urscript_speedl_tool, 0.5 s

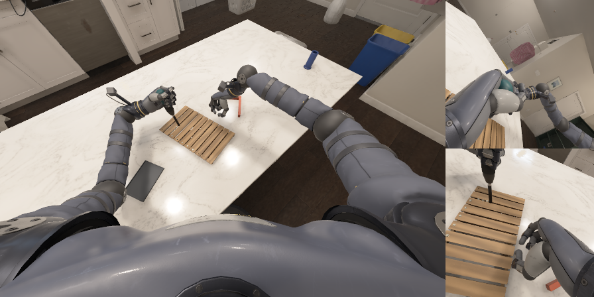R -25 533 451, -13 92 -37, -71 18 68, 4, tips 18 33 107, 18 61 108, 6 44 74, -10 41 66, -21 39 60. L -176 402 432, 93 -20 -30, -30 3 -95, 0, tips 35 -65 102, 20 -37 69, 5 -36 69, -9 -31 65, -21 -29 63. Base. Camera 598, 0 88 47, 100 0 0

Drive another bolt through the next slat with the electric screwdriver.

speedl(in_tool([0.000, 0.000, 0.000, 0.00, 0.00, 0.00]), a=5) # right
rq_move(245) # right
set_thumb([0.000, 0.000, 0.000]) # right
set_index([0.000, 0.000, 0.000]) # right
set_middle([0.000, 0.000, 0.000]) # right
set_ring([0.000, 0.000, 0.000]) # right
set_little([0.000, 0.000, 0.000]) # right
speedl(in_tool([-0.010, 0.014, 0.041, -0.03, -0.26, 0.08]), a=5) # left
rq_move(255) # left
set_thumb([0.000, 0.000, 0.000]) # left
set_index([0.000, 0.000, 0.000]) # left
set_middle([0.000, 0.000, 0.000]) # left
set_ring([0.000, 0.000, 0.000]) # left
set_little([0.000, 0.000, 0.000]) # left
set_base([0.000, 0.000, 0.000])
